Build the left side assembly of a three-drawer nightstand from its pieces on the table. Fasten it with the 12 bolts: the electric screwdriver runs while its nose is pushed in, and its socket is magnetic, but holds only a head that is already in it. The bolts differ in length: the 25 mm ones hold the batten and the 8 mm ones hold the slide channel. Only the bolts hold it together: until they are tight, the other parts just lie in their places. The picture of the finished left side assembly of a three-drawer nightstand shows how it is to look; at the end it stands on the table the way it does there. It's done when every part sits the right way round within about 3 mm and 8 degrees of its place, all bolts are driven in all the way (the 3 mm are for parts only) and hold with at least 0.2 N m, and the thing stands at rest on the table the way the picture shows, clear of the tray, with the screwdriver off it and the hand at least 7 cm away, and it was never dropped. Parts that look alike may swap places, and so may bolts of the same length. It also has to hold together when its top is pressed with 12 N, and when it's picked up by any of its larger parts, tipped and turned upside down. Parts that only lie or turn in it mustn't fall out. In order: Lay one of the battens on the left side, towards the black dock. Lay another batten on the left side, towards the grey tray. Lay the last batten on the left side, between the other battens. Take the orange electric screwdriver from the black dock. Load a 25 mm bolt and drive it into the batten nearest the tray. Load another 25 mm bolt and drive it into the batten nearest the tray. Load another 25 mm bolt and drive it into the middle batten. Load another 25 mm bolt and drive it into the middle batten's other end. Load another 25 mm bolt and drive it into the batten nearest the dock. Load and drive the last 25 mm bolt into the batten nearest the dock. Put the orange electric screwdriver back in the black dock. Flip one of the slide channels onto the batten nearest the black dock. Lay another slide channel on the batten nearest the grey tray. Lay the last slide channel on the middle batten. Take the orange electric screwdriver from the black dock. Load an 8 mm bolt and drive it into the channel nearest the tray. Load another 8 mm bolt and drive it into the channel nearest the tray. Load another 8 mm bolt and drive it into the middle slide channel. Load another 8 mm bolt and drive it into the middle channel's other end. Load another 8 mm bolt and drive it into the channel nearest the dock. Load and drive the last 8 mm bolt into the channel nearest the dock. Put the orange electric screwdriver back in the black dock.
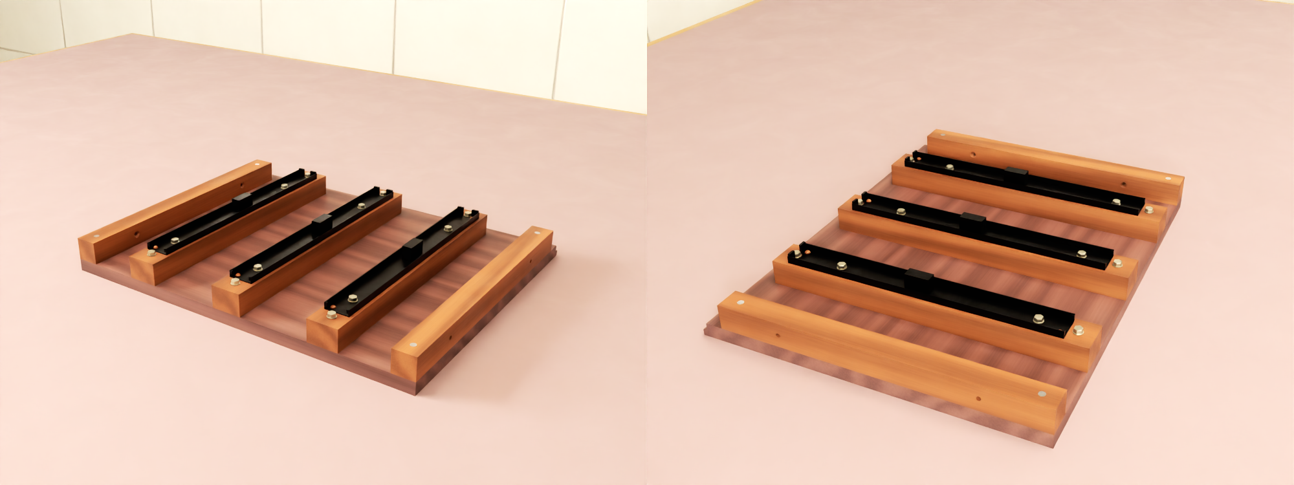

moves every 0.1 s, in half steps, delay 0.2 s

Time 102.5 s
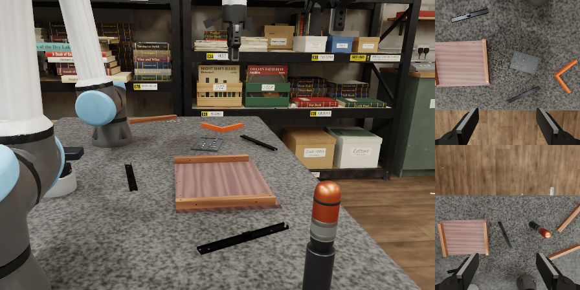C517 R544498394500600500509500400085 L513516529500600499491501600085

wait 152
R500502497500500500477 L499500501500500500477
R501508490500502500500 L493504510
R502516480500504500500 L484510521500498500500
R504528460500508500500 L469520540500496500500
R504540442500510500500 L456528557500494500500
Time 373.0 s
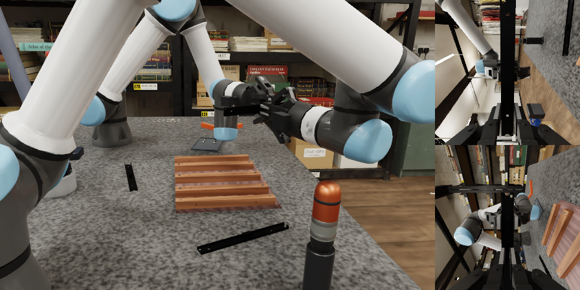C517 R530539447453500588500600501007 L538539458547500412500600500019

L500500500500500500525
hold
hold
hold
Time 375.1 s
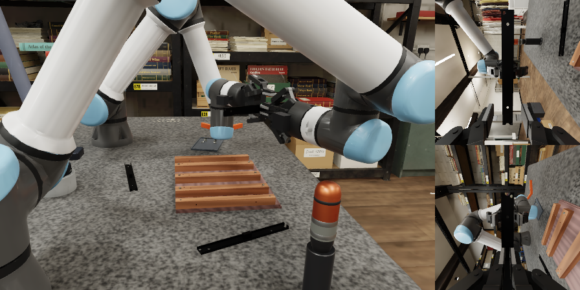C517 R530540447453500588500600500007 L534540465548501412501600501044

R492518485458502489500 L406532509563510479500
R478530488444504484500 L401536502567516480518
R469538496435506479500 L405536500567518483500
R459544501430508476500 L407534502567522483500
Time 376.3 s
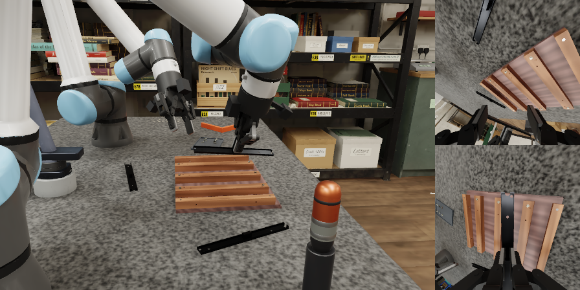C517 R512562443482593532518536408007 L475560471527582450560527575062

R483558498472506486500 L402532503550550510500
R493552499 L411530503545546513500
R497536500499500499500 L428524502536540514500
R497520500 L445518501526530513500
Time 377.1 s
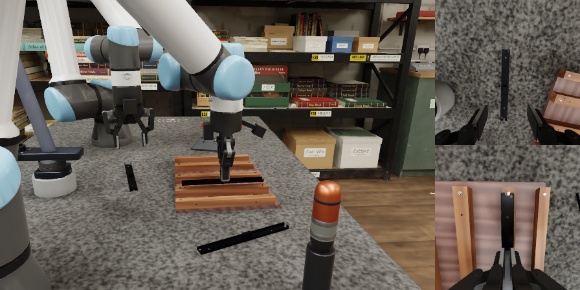C517 R506579442500600499513499401007 L441571473501600498594500534062

hold
hold
hold
hold
hold
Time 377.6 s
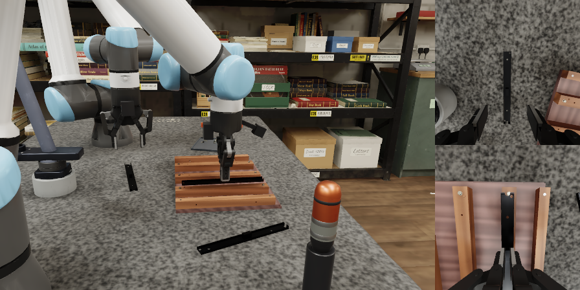C517 R506579442500600499513499401007 L440571473500600499595500532062

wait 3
R500502500
R503510500501500501500
R504514498
R503514497
R501510499500502500500
R500508500
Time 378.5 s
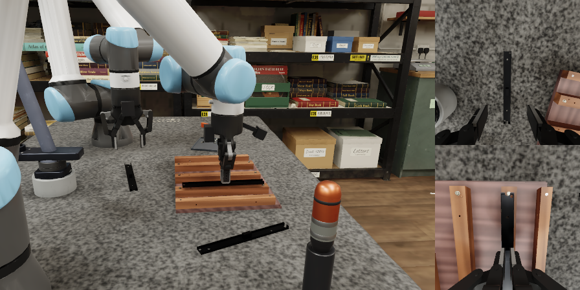C517 R506581442499600500513500401007 L440571473500600499595500532062

R500510500
hold
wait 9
R499506499
R499500499
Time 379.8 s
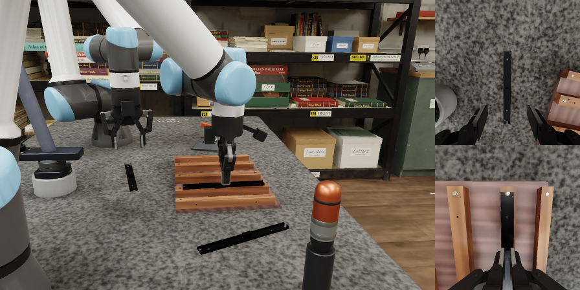C517 R506582442499600500513500401007 L440571473500600499595500532062

R500494500
R500488500
R500488500
hold
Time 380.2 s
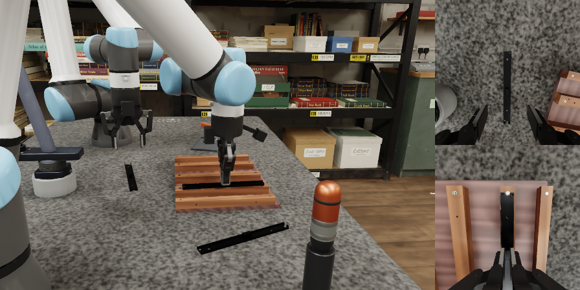C517 R506582442499600500513500401007 L440571473500600499595500532062

hold
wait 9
R500502500
R501508499
R501510499499502501500
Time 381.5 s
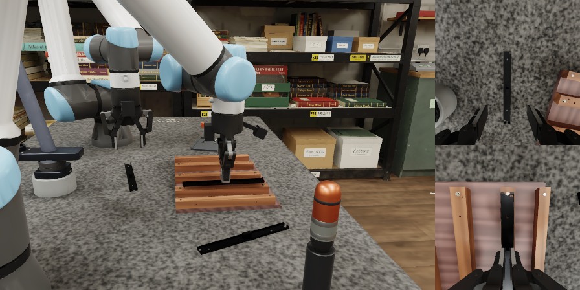C517 R506580442499600500513500401007 L440571473500600499595500532062

R500510500
R500508500
R500508500
hold
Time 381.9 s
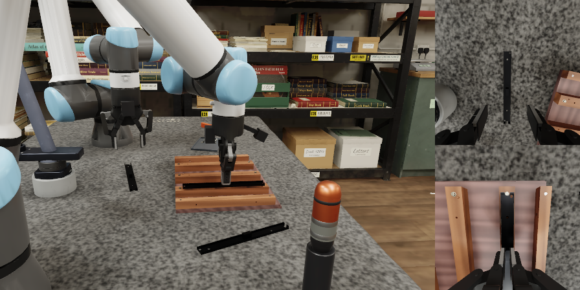C517 R506582442499600499512499401007 L440571473500600499595500532062

R500504500
hold
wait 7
R500504500500500500517
hold
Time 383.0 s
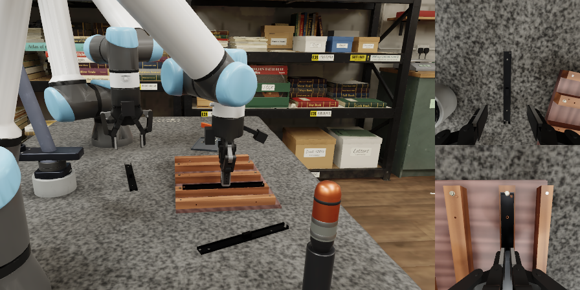C517 R506582442498600499512499401007 L440571473500600499595500532062

hold
hold
hold
hold
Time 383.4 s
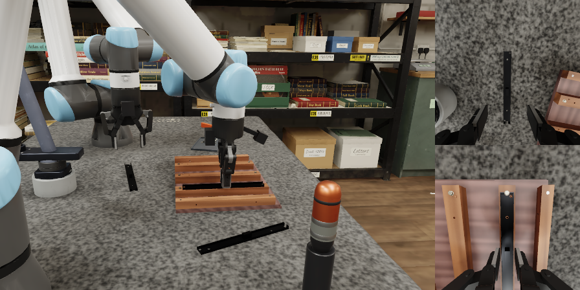C517 R506583442498600499512499401024 L440571473500600499595500532062

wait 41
L501506499500500500460
L501516499500500500460
L499534499500500500460
L499556499
L500566497
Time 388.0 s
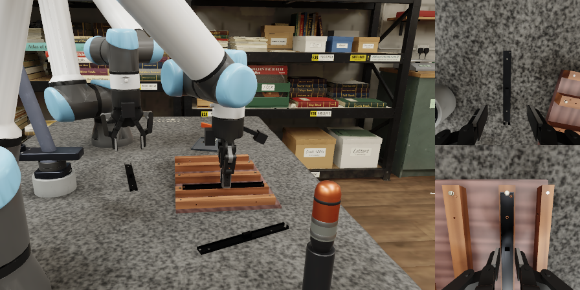C517 R506583442498600499512499401024 L440573472500600500595500532062

L499562499500502500460
L500548500499502499488
L500532500
L500518500
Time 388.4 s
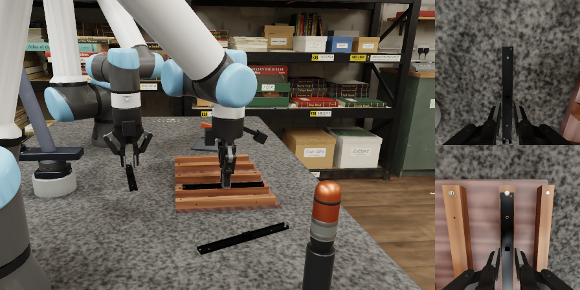C517 R506583442498600499512499401024 L440585472499600500595501532018

hold
L500502500500500500484
hold
hold
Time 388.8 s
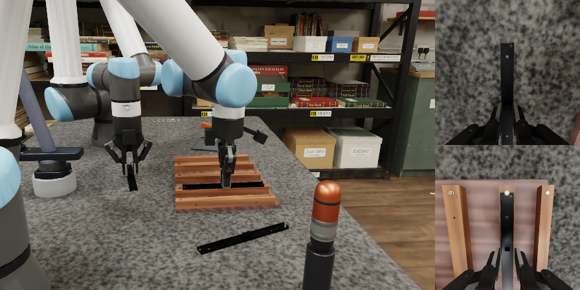C517 R506583442498600499512499401024 L440590472500600500595500531015

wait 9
L500502500
R500490500 L500494500
R501476499 L500482500
R502454491500498500500 L504460501500498500500
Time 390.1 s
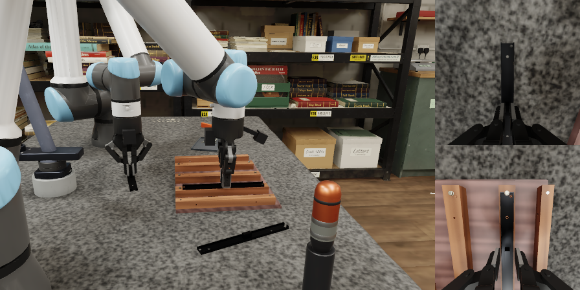C517 R506583442498600499512499401024 L440590472500600500595500531007

R506438478500494500500 L510438501500492500500
R512448448500488500500 L531432504500476500500
R516476414500482500500 L557438509501458501500
R516496399500478500500 L577448513501446501500
